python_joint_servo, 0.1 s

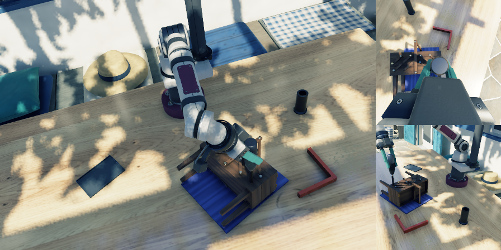R joints 3 49 50 -6 111 -147, 493 99 242, -14 51 -85, 96 28 0, 32. Camera 971 -83 947, -67 5 -74, 24 96 -14
arm.servo_j([0.047, 0.857, 0.876, -0.108, 1.945, -2.569])
arm.gripper.move(0.032)

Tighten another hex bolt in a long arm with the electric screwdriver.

arm.servo_j([0.043, 0.876, 0.837, -0.143, 1.988, -2.599])
arm.gripper.move(0.000)
